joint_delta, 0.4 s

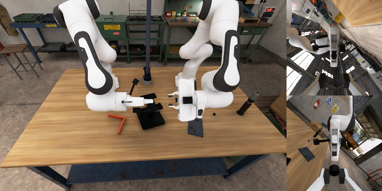R joints -34 18 51 125 92 68 -4, 570 -43 329, 0 100 -2, 71 2 71, 17. L joints -5 12 18 127 96 79 -94, 569 59 328, 0 -100 -1, 71 0 -71, 32. Camera 991 -105 770, -72 5 -69, 6 100 1

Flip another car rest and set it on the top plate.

R511362498542406426596496 L476450466543409481505500
